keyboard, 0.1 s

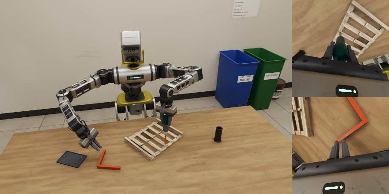R -308 865 921, 46 89 6, -48 31 -82, 10. L 90 742 984, 0 100 0, -85 0 53, 37. Base. Camera 931, -2 50 87, 100 4 0

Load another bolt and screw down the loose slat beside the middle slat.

R> a24 f2 s8 e5 j6 L> x10
